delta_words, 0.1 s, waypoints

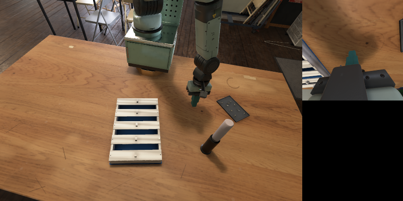R 230 584 445, 1 99 -15, 100 0 7, 0. Camera 651, 3 79 62, 100 -4 0

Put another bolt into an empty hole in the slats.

R right 90 away 40 tipaway 4 ccw 26 tipleft 1
